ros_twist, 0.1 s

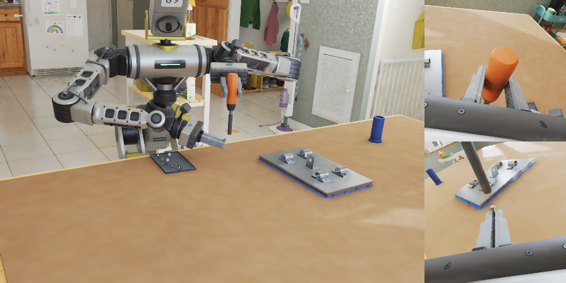R 518 52 820, 49 84 -25, 85 -52 -10, 3. L 539 71 984, 89 -21 -41, -23 -97 0, 30. Base. Camera 1709 -435 1285, -88 34 -34, 34 94 4

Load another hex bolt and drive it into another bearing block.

right_twist: {linear: {x: 0.027, y: 0.042, z: 0.018}, angular: {x: 0.08, y: -0.34, z: 0.10}}
right_gripper: {position: 0.000}
left_twist: {linear: {x: 0.000, y: 0.000, z: 0.000}, angular: {x: 0.00, y: 0.00, z: 0.00}}
left_gripper: {position: 0.020}
cmd_vel: {linear: {x: 0.000, y: 0.000}, angular: {z: 0.00}}
